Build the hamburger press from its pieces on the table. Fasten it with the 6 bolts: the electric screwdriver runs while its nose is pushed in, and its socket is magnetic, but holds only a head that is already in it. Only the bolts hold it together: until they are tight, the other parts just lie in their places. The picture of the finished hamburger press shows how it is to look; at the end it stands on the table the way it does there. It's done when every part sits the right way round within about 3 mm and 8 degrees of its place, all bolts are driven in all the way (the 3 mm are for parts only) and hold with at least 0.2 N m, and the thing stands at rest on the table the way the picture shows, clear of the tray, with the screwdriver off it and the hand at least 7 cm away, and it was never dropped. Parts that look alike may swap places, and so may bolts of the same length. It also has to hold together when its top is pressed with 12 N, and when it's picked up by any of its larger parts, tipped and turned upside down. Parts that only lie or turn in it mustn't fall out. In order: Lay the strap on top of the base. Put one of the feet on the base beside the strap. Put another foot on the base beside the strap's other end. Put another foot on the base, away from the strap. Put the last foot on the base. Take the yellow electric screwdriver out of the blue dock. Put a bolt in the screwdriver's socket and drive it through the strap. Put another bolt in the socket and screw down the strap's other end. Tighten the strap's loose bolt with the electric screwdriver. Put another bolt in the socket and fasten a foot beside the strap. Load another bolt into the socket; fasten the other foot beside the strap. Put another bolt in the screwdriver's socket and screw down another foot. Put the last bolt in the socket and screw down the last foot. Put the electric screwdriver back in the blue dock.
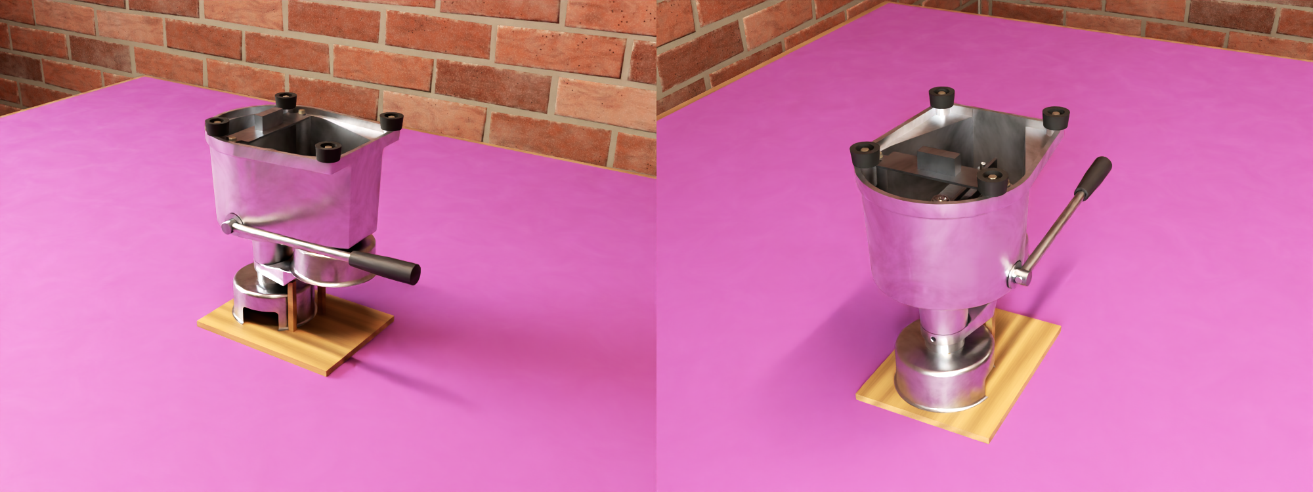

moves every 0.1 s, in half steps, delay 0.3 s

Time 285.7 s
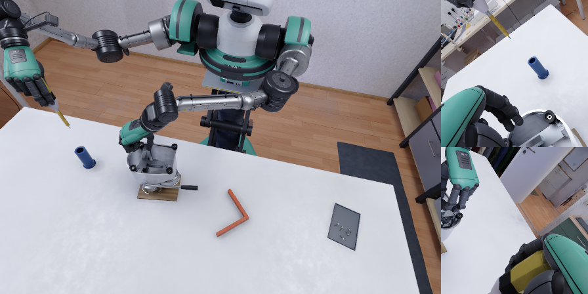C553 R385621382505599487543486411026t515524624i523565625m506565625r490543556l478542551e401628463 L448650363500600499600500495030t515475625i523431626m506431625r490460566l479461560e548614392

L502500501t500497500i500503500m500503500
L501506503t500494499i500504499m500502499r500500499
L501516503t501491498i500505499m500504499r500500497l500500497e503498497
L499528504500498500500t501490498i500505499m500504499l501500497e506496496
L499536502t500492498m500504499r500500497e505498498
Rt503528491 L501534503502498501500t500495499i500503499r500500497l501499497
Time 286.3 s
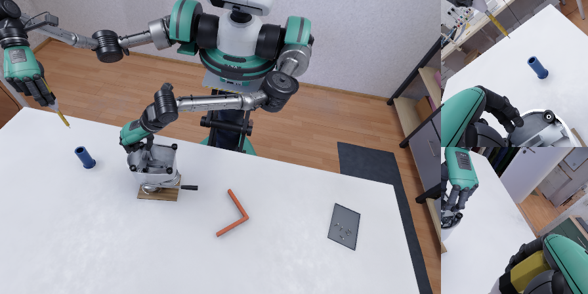C553 R385621382505599487543486411026t515524624i523565625m506565625r490543556l478542551e401628463 L448651363500600499600500495023t515471624i523434625m506433625r490460566l479461559e548615392

L501528503t499507502i500498501m500499501r500500502l500500502
Rm500488495 L500522504r500499503l500500502
L499514504l500501502
Lr500500502l500500502
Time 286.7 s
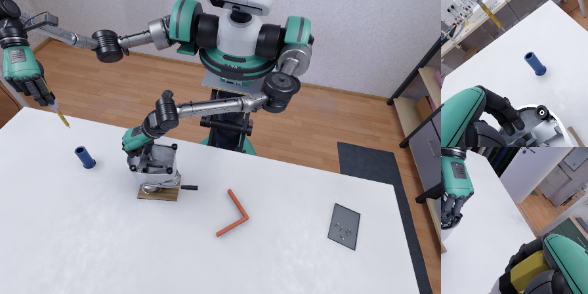C553 R385620382505599487543486411026t515524624i523565625m506565626r490543556l478542551e401628463 L448658363500600500600500497010t516463622i523439624m506437624r490460562l479460556e549615391

Rm499489495 L502502501
Lt500499500i500501500
Lt500494500i500506500m500505500
hold
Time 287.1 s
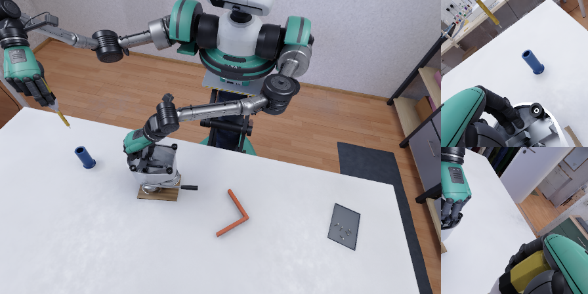C553 R385621382505599487543486411026t515523624i523565625m507565625r490543556l478542551e401628463 L447661364500600500600500497020t515471624i523436626m506435625r490459565l479461558e549617391

Lt500495500i500506500m500505500
Lt500495500i500506500m500505500
Lt500495500i500506500m500505500
Lt500500499i500502499m500505500
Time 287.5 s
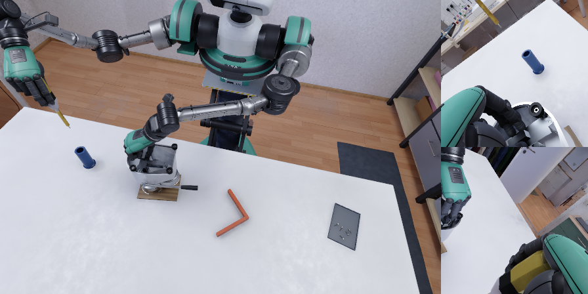C553 R385620382505599487543486411026t515524624i523565625m506565625r490543556l478542551e401628463 L447661364500600500600500497010t515466625i524441626m506440625r490460566l479461560e550617391

Lt500496499i499504499m500501500
Lt501491497i499505498m500502498r500500498l500500499
Lt501486496i499507498m500503498r500500497l500500497
Ll501500497
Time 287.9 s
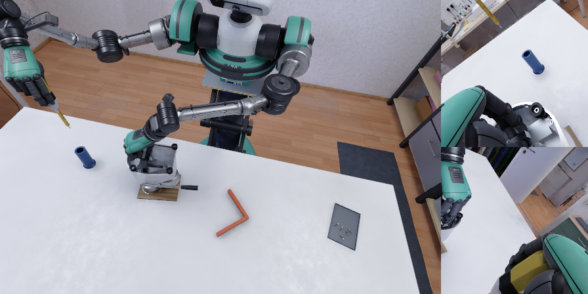C553 R385621382505599487543486411026t515524624i523565625m506565625r490543556l478542551e401628463 L447661364500600500600500497006t515466625i524444626m506444626r490460566l479461560e550617391

Lm500504498r500500497
Li498508497r500500497l501499498
Ll500500498
Lr500500497l500500498
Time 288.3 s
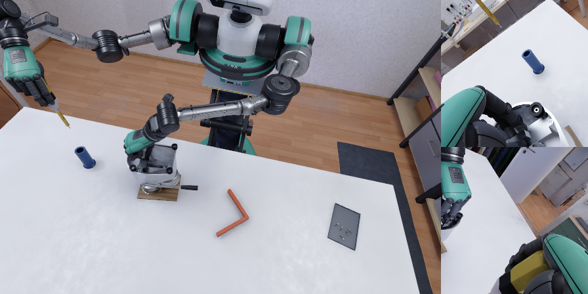C553 R385621382505599487543486411026t515524624i523565625m506565625r490543556l478542551e401628463 L447661364500600500600500497005t515463625i524444626m506444625r491460563l479461557e550617391

Ll500500498
Lr499500497l500499498
Ll500499498
Lr500499498l500499498
hold
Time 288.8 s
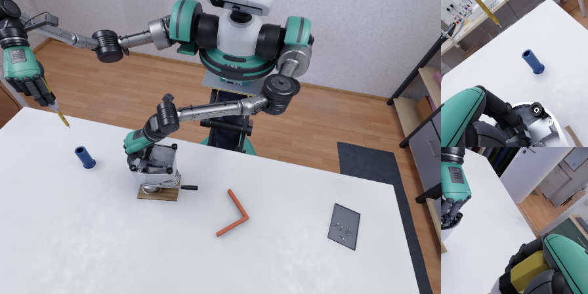C553 R385621382505599487543486411026t515524624i523565625m506565625r490543556l478542551e401628463 L447661364500600500600500497004t515464625i524445626m507444625r491460559l479460554e550617391

Lr500499499l500499499
Lr499499499
hold
Lt502488496r500498499
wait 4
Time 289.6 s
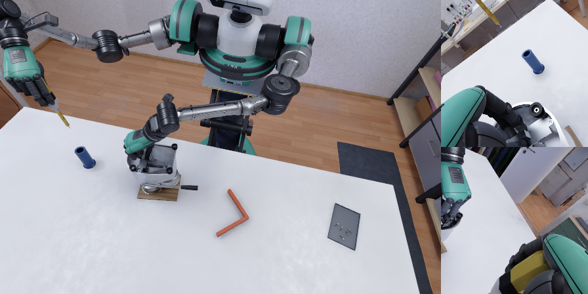C553 R385621382505599487543486411026t515524624i523565625m506565625r490543556l478542551e401628463 L447661364500600500600500497004t515464625i524445626m507444625r490458556l478458551e550617391

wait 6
Rt504528491
hold
hold
Rt503528491
Rm500489495
hold
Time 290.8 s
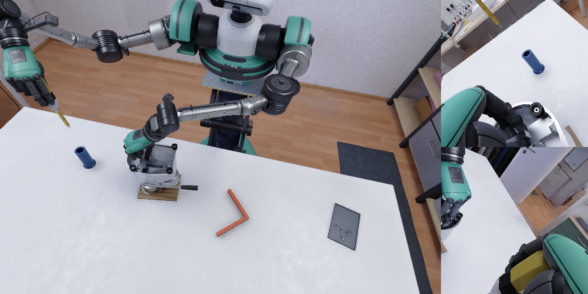C553 R385621382505599487543486411026t515523624i523565625m506564625r490543556l478542551e401628463 L447661364500600500600500497004t515464625i524445626m507444625r490457556l478458551e550617391

hold
hold
hold
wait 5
Rt502528491
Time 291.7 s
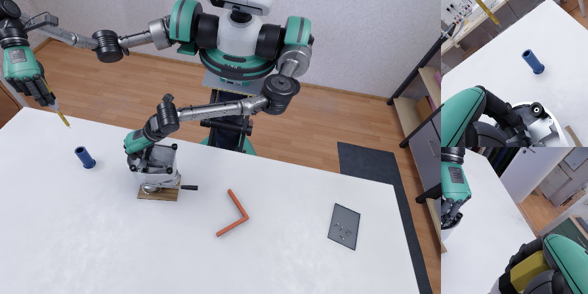C553 R385621382505599487543486411026t515523624i523565625m507564625r490543556l478542551e401628463 L447661364500600500600500497004t515463625i524445626m507444625r490457556l478458551e550617391

hold
Ri498484494
hold
Rt503528491
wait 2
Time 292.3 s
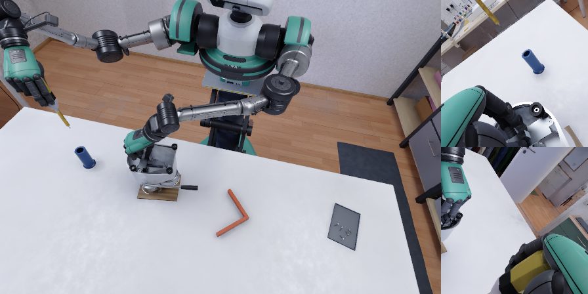C553 R385621382505599487543486411026t515523624i523565625m507565625r490543556l478542551e401628463 L447661364500600500600500497004t515464625i524445626m507444625r490457556l478458551e550617391

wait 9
Rt504528491
hold
hold
L500498500
L499498497
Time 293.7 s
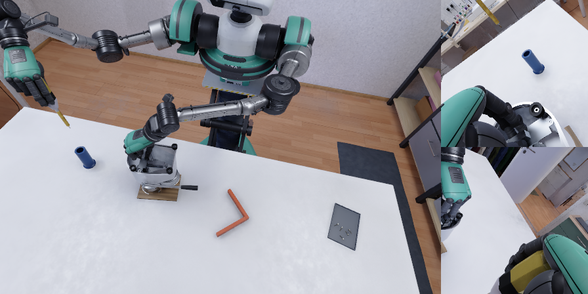C553 R385621382505599487543486411026t515523624i524565625m507565625r490543556l478542551e401628463 L447661364500600500600500497004t515463625i524445626m507444625r490457556l478458551e550617391

L497498497500502500500
L497500497
L497500497498502499500
L497502497
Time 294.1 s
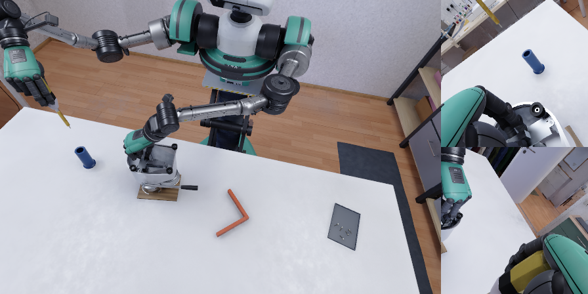C553 R385621382505599487543486411026t515523624i524565625m507564625r490543556l478542551e401628463 L447661364500600500600500497004t515463625i524445626m507444625r490457556l478458551e549617391

L498504499
L502498501
hold
L500500500
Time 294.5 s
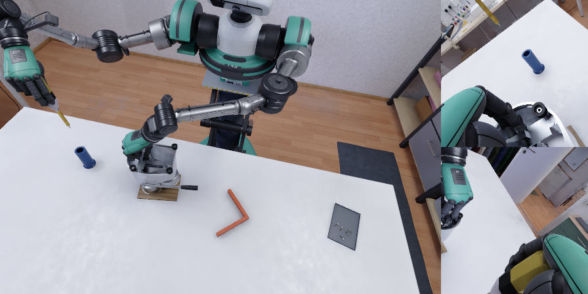C553 R385620382505599487543486411026t515523624i524565625m507564625r490543556l478542551e401628463 L446661363500600499600500495004t515464625i524445626m507444625r490457556l478458551e547617392

hold
Lt503488496
Rt503528491
hold
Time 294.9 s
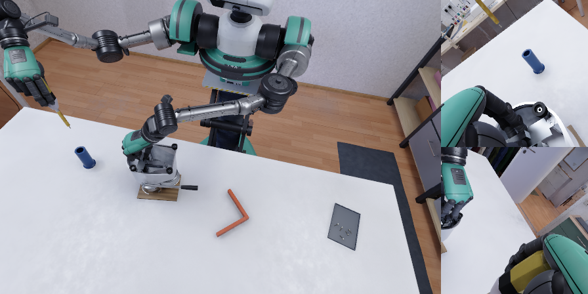C553 R385621382505599487543486411026t515523624i524565625m507564625r490543556l478542551e401628463 L446661363500600499600500495004t515464625i524445626m507444625r490457556l478458551e547617392

Li498507498
hold
hold
hold
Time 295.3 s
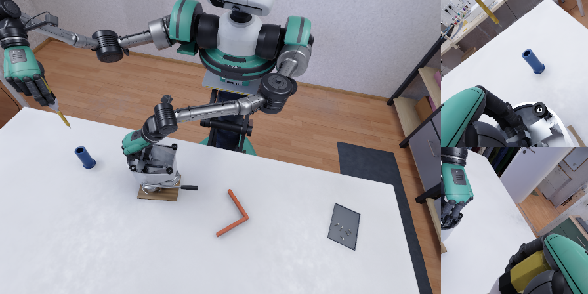C553 R385620382505599487543486411026t515523624i524565625m507564625r490543556l478542551e401628463 L446661363500600499600500495004t515464624i524445626m507444625r490457556l478458551e547617392

hold
hold
hold
hold
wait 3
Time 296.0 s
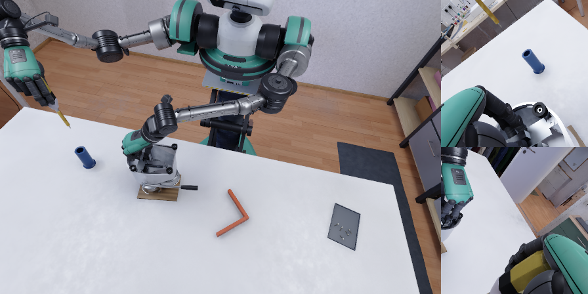C553 R385620382505599487543486411026t515523624i524565625m507564625r490543556l478542551e401628463 L446661363500600499600500495004t515464624i524445626m507444625r490457556l478458551e547617392

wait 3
Lt502489497
hold
hold
Lm499504498
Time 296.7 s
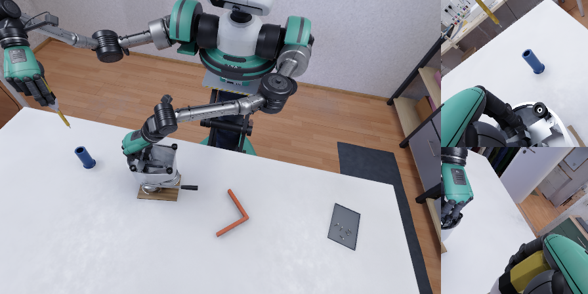C553 R385620382505599487543486411026t515523624i524565625m507564625r490543556l478542551e401628463 L446661363500600499600500495004t515464624i524445626m507444625r490457556l478458551e547617392

hold
hold
hold
hold
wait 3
